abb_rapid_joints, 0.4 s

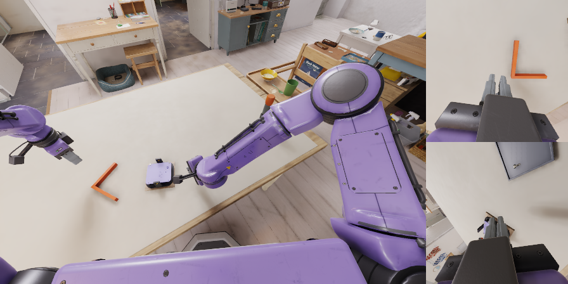R joints 117 7 48 122 29 47 13, 415 61 76, 47 39 -79, -71 -36 -60, 6. L joints 149 40 -13 92 -18 -59 -34, 468 509 127, -1 0 -100, -63 -78 0, 12. Torso joints 705. Base. Camera 123 -5 652, 59 -5 -80, -8 -100 0
T_ROB_R: MoveAbsJ [117.2,7.2,48.3,122.0,29.2,46.8,12.7], vmax, fine, tool0;
T_ROB_R: g_MoveTo 6.0;
T_ROB_L: MoveAbsJ [149.0,40.3,-12.8,91.6,-18.3,-58.7,-34.4], vmax, fine, tool0;
T_ROB_L: g_MoveTo 11.9;
Set_torso [705.1];
Set_base [0.0,0.0,0.0];

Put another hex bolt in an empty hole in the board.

T_ROB_R: MoveAbsJ [104.4,4.8,62.7,114.7,36.5,63.7,39.2], vmax, fine, tool0;
T_ROB_R: g_MoveTo 0.0;
